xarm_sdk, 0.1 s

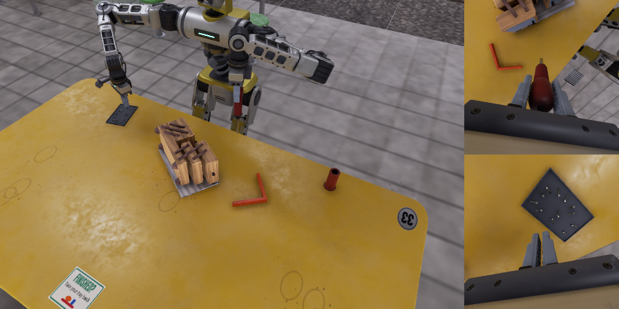R 335 -323 89, 0 0 -100, -37 -93 0, 6. L 325 252 331, 1 0 -100, -94 -34 -1, 34. Base. Camera 1148 668 1008, -60 -32 -73, -47 88 0
right.set_servo_cartesian([334.8, -323.3, 89.4, 180.0, -0.1, -21.9])
right.set_gripper_position(44)
left.set_servo_cartesian([325.4, 252.5, 330.6, -179.6, 0.1, -70.2])
left.set_gripper_position(266)
base.move(0.0, 0.0, 0.0)

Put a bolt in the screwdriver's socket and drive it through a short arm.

right.set_servo_cartesian([327.9, -350.8, 72.4, 180.0, -0.1, -17.4])
right.set_gripper_position(60)
left.set_servo_cartesian([323.7, 205.0, 347.6, -180.1, 0.1, -70.1])
left.set_gripper_position(3)
base.move(-0.3, 0.0, 0.0)
